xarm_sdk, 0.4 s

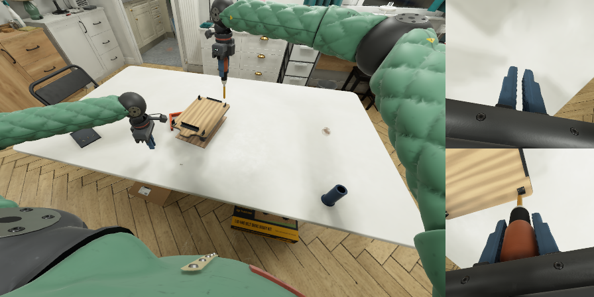R 854 197 270, -1 -2 -100, 97 -26 0, 34. L 523 443 65, 0 1 -100, -96 -29 0, 9. Camera 137 26 602, 63 15 -76, 24 -97 0
right.set_servo_cartesian([853.6, 196.8, 270.3, 180.0, 1.5, 74.9])
right.set_gripper_position(263)
left.set_servo_cartesian([522.6, 443.4, 65.4, -179.8, 0.3, -73.1])
left.set_gripper_position(68)

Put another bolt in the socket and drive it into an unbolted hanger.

right.set_servo_cartesian([853.5, 196.7, 270.9, 180.0, 1.5, 74.9])
right.set_gripper_position(0)
left.set_servo_cartesian([509.1, 363.1, 66.4, -179.7, 0.3, -77.8])
left.set_gripper_position(73)
